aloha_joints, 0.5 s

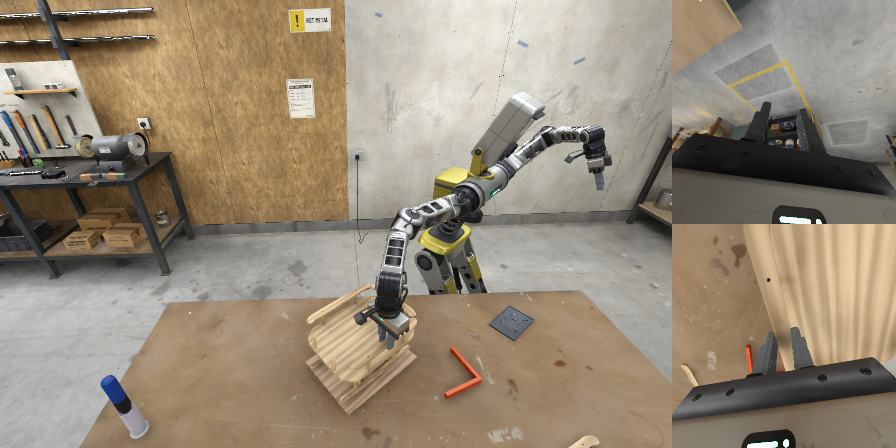R joints 38 103 -57 39 -69 87 -144, 155 -774 197, 0 1 -100, -99 12 0, 20. L joints 147 65 -114 116 103 -91 -125, 406 289 386, 41 4 -91, -12 99 0, 36. Torso joints 379. Base. Camera 502 -1285 944, -62 60 -51, 71 70 -4
[2.572, 1.126, -1.995, 2.031, 1.802, -1.592, -2.181, 0.33, 0.658, 1.789, -0.992, 0.689, -1.208, 1.511, -2.505, 0.18, 0.379, 0.000, 0.000, 0.000]

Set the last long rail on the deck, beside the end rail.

[2.572, 1.126, -1.995, 2.030, 1.802, -1.592, -2.181, 0.33, 0.660, 1.790, -0.998, 0.691, -1.205, 1.508, -2.505, 0.33, 0.379, 0.000, 0.000, 0.000]
